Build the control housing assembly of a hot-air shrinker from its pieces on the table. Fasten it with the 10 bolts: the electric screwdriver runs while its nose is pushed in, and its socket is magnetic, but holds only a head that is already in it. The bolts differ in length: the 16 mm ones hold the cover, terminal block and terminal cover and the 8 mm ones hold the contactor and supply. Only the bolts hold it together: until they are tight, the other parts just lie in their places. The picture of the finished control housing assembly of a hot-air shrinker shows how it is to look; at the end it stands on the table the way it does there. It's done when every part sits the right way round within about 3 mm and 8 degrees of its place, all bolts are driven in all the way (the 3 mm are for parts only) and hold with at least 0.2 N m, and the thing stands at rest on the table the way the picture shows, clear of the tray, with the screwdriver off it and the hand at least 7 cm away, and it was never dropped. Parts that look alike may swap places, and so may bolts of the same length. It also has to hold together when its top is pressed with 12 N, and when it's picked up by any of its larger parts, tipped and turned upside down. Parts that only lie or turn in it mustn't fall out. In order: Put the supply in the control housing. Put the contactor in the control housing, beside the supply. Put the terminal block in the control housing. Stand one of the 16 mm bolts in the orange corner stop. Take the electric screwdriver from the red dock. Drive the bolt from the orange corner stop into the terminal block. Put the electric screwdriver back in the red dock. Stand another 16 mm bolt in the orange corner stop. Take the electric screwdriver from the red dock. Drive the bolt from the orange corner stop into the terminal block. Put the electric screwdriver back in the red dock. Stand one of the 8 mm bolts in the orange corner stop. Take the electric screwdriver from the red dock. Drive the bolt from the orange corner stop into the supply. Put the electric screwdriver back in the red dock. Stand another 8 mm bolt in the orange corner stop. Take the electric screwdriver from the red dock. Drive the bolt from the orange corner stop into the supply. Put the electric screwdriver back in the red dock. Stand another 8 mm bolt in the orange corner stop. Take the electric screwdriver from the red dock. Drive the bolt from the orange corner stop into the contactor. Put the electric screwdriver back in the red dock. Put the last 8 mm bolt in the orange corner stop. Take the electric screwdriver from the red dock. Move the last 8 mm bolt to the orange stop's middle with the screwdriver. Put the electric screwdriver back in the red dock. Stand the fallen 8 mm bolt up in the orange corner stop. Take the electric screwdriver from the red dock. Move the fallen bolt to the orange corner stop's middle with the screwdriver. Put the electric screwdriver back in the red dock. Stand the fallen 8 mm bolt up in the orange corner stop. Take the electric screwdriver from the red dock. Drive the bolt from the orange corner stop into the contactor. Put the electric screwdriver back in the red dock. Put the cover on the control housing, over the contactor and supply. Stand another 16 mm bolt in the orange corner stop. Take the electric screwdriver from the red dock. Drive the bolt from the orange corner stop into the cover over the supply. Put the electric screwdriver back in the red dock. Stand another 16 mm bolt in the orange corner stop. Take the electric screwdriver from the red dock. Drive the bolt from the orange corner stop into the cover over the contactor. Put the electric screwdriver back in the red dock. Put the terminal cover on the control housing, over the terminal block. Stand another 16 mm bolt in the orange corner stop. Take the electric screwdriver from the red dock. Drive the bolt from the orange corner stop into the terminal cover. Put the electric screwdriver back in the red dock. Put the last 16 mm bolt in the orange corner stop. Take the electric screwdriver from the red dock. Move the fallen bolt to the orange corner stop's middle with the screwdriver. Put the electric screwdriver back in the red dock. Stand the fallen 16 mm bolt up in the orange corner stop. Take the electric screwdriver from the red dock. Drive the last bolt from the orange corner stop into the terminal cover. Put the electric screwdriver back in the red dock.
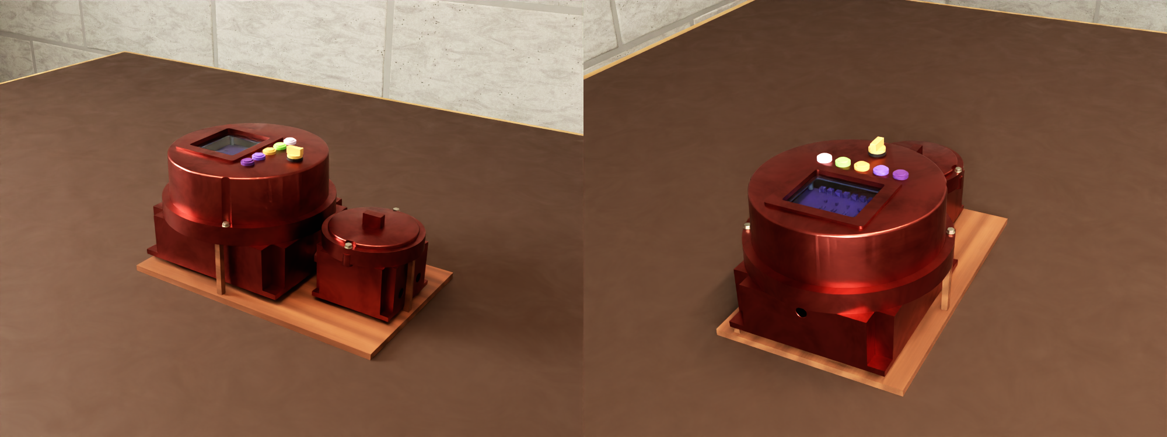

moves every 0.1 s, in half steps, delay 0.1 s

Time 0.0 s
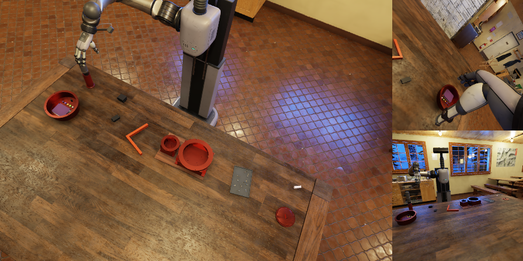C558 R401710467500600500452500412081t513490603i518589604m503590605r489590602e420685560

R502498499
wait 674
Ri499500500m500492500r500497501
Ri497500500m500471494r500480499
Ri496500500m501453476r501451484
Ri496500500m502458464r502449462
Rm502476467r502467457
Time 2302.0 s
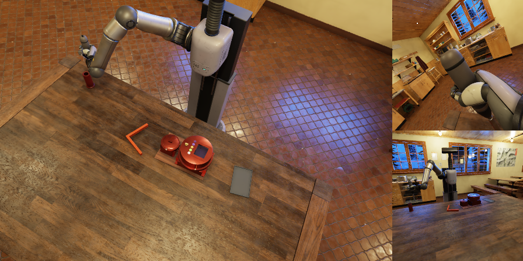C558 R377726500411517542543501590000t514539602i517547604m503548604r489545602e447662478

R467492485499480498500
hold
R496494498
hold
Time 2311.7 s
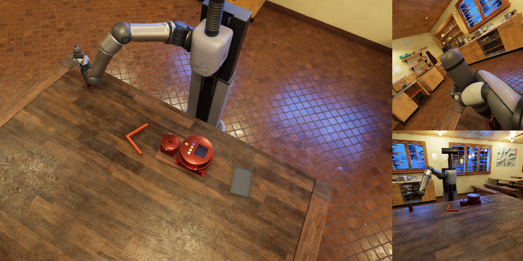C558 R364743498406514532532502595000t514539602i518546604m503548604r489545603e441679475

R504532500
R503516501
hold
hold
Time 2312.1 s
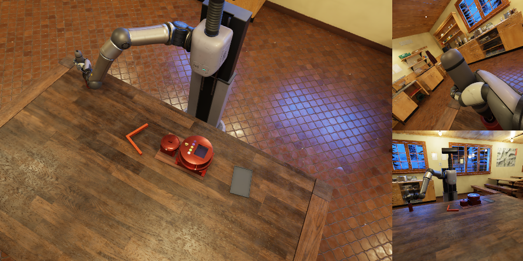C558 R365749498406514532532502595000t514539602i518546604m503548604r489545603e440685474

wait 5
R503500501
R503506501
R503510501e493512504
R503510501
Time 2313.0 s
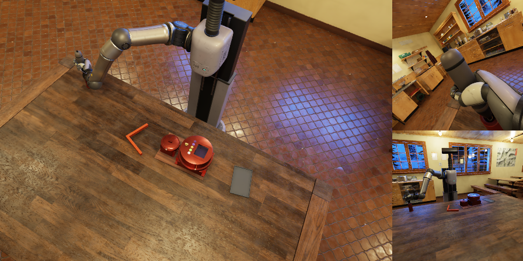C558 R365750498406514532532502595000t514539602i518546604m503548604r489545603e440686474

R504510502
R504510502
R504510502
R503508501
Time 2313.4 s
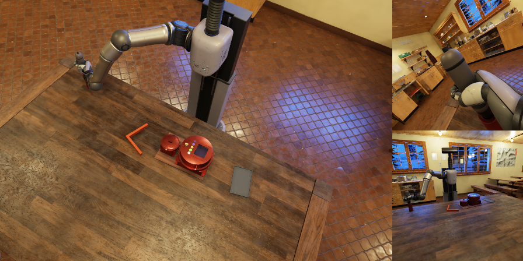C558 R365752499406514532532502595000t514539602i518546604m503548604r489545603e439688474

R503508501
R503508501t505506497
R503496501
Rt504506498
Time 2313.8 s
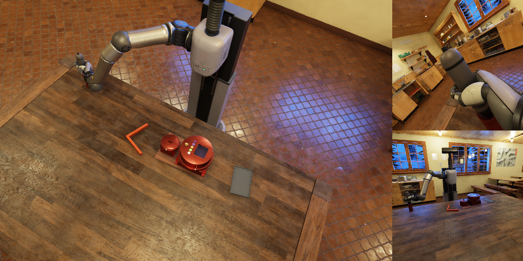C558 R365753498406514532532502595000t515540602i518547604m503548604r489545603e439690474

hold
hold
Rm500499500
R503496501
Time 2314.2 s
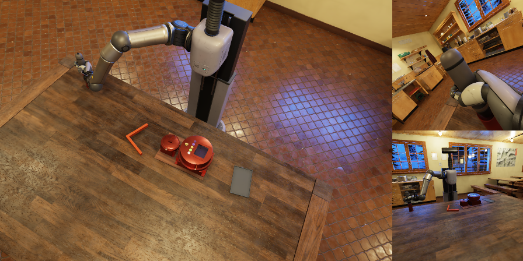C558 R365753498406514532532502595000t515540602i518547604m503548604r489545603e439689474

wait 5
R503498501501500502500t502504498i499495498
Rt501501500i500499500
Rt500499500i500501500m500501500r500501500
Rt501497500i500502500m500503500r500503500
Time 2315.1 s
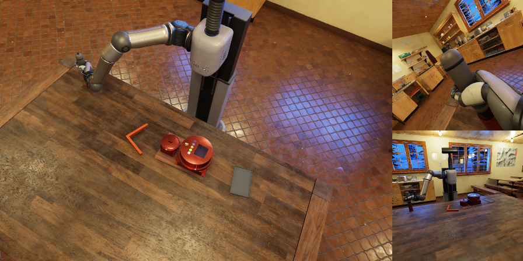C558 R365753498406513532532502595000t514539601i517547604m503547604r489545603e439689474

Rt501496500i500503500m500504500r500504500
Rt500493501i500505500m500506501r500507500
Rt499486502i500510500m500508501r500511500
Rt498487502r500510500
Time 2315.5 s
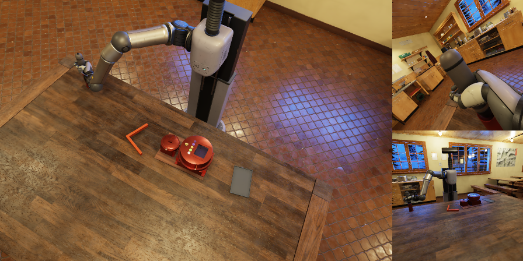C558 R365753499406513532532502595003t515535602i518551604m503551604r489549603e439689474

Ri500504501m500505501
Rt499495501
Rt499492501i500504501m500506501r500506500
Rt500488500i500509500m500510500r500510500
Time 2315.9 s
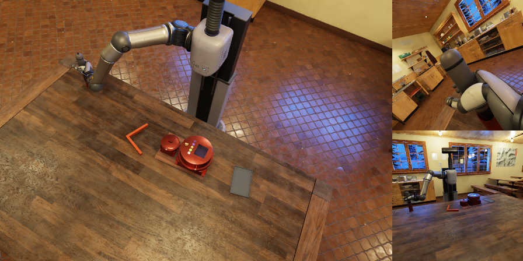C558 R365753499406513532532502595023t513522604i518559605m503558605r489559603e439689474

Rt500490500i500509500
Rm500506500
hold
hold
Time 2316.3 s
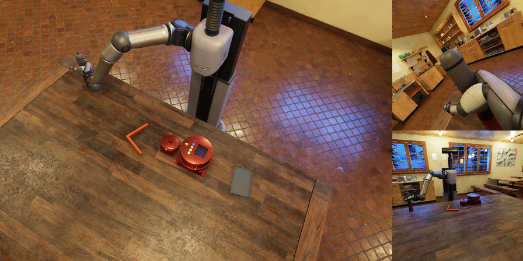C558 R365753499406513532532502595043t513512604i518567605m503567605r489568603e439689474

Rt500495500i500505500m500505500r500504500
Rt500487500i500513500m500513500r500512500
hold
hold
hold
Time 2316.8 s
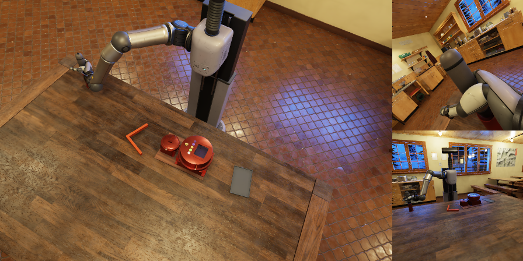C558 R365753499406513532532502595060t513503605i518576606m503576606r489576603e439689474

hold
R506498499
R518498496
R534498491
R558496483
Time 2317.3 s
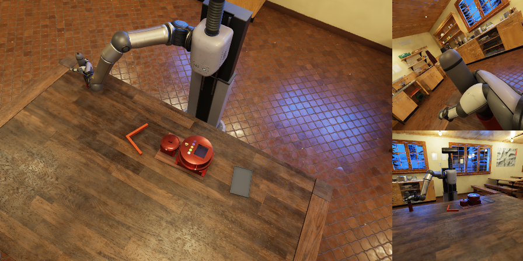C558 R366753498406513532532502595070t513498604i518581605m503581605r489580603e439689473

R575496477
R586498472e521470477
R583498474500500500500
R567498479
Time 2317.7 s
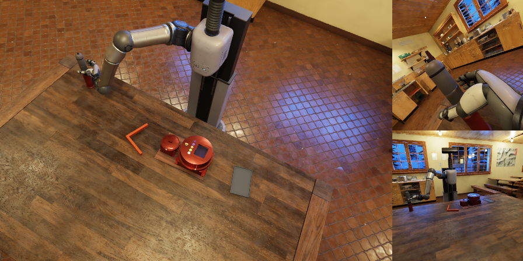C558 R377753494406513532532502595070t513498604i518581605m503581605r489580603e443684469

R547496485
hold
R511498498
hold
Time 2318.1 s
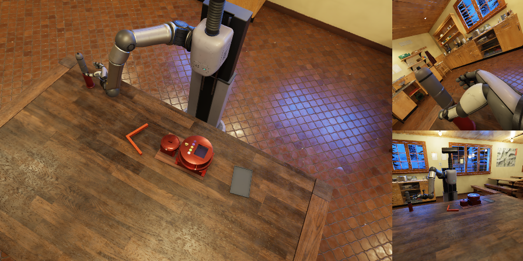C558 R387753491406514531532501595070t513498604i518581605m503581605r489580603e445681466

R503498501
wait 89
Rm500498500
Rt500498500i498503500m500483496r500493500
Rt500495500i496506499m501466483r501467489
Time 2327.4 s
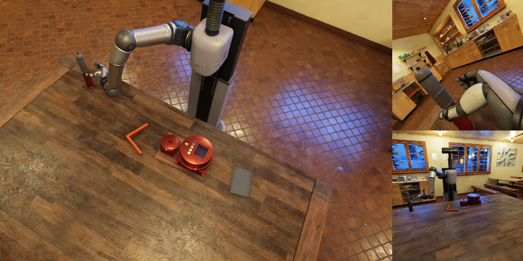C558 R387753491406514532532502595070t513498604i518581605m503579605r489580603e445681466

Rt500493499i496507498m502463467r502455469
Rt500494499m502474466r502464456
Ri498503499r502485464
hold
